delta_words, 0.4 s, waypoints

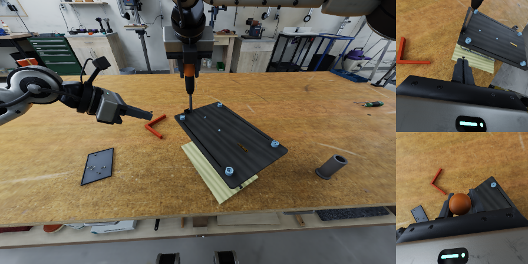R -27 136 423, -5 86 50, 99 0 10, 34. L -152 227 325, 67 62 41, 59 -11 -80, 2. Base. Head -2 42. Camera 449, 0 67 74, 100 0 0

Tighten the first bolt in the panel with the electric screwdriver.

R down 5 tipaway 0 close 10 L right 98 down 1 near 11 tipaway 11 cw 2 tipright 11 close 2 E500500
